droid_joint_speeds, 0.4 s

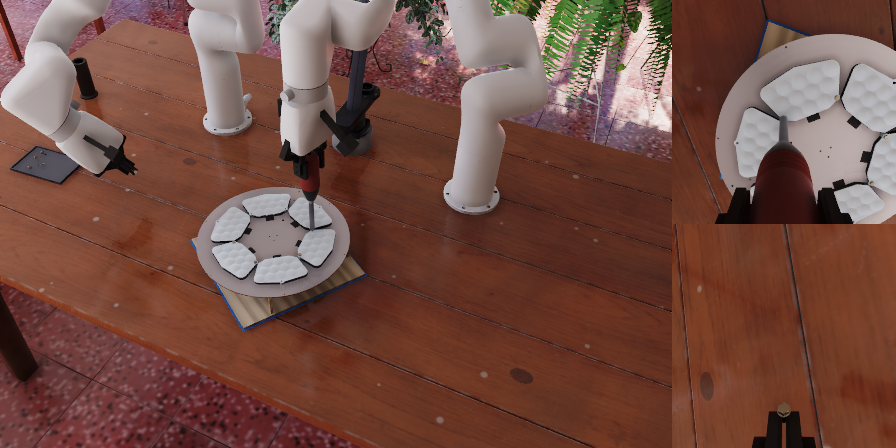R joints 9 13 -25 125 22 76 77, 407 -357 100, -40 40 -82, 86 -15 -49, 2. L joints 136 46 -116 126 41 81 79, 374 86 247, 0 0 -100, 97 -25 0, 36. Camera 1195 552 1015, -64 -32 -70, -44 90 0

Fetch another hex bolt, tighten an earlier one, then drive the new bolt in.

[-0.07, 0.17, 0.32, -0.11, 0.59, 0.26, -1.01, 1.00, 0.00, 0.00, 0.00, 0.01, 0.00, 0.00, 0.00, 1.00]
